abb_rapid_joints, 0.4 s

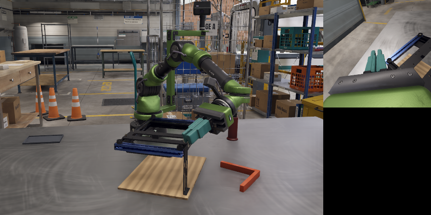R joints 22 53 0 63 -97 86 -93, 468 -408 183, -21 -90 -39, -97 23 0, 6. Camera 859 -1052 431, -58 78 -22, 80 60 0
MoveAbsJ [22.4,53.2,-0.3,62.9,-97.3,85.6,-93.2], vmax, fine, tool0;
g_MoveTo 6.0;

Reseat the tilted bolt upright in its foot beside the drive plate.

MoveAbsJ [22.5,50.8,-0.3,67.8,-97.7,84.4,-90.4], vmax, fine, tool0;
g_MoveTo 0.3;
